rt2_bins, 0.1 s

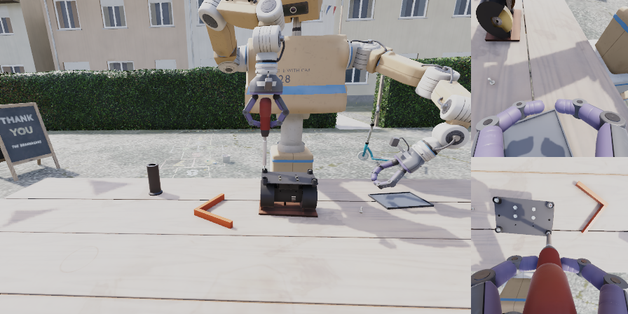R 435 -136 240, 0 -1 -100, 0 -100 1, 23, tips 0 -20 130, 0 19 130. L 390 209 55, -20 -70 -69, -98 14 14, 12, tips 0 15 130, 0 -14 130. Base. Camera 1160 -161 366, -96 -8 -28, -8 100 -2

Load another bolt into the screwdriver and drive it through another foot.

0 128 128 127 128 128 128 238 128 128 128 128 128 128 128 128 128 128 128 128 229 128 128 128 128 128 128 128 128 128
